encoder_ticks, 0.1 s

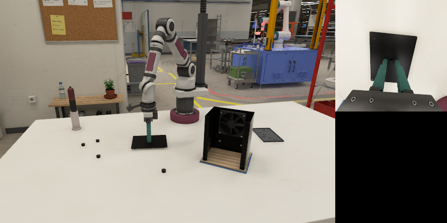R joints 43 38 117 -7 28 -133, 258 -242 24, 0 0 -100, -99 13 0, 22. Camera 1206 -345 497, -92 19 -34, 20 98 -1
2541,2480,3381,1968,2370,537,22

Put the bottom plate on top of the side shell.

2540,2483,3383,1968,2365,540,22
